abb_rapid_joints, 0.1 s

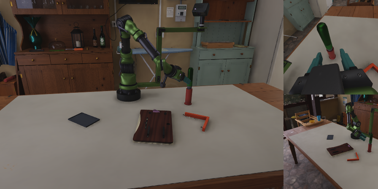R joints 17 24 50 122 35 62 -142, 215 315 173, -40 74 -54, 88 48 1, 60. Camera 1257 -93 507, -92 14 -36, 15 99 0
MoveAbsJ [17.0,23.9,50.5,122.3,35.3,62.4,-142.0], vmax, fine, tool0;
g_MoveTo 60.1;

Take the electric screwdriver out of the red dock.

MoveAbsJ [17.7,25.4,51.0,122.5,35.4,63.6,-143.9], vmax, fine, tool0;
